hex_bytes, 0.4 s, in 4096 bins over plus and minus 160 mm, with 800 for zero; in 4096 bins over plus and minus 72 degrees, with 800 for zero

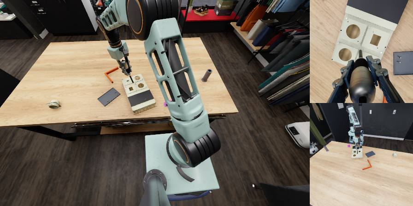R -186 501 544, 11 99 0, -51 5 -86, 30. Base. Camera 1427, 0 87 50, 100 0 0

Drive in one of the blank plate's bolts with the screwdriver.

6EE8C98258E39377FEDC1800800800
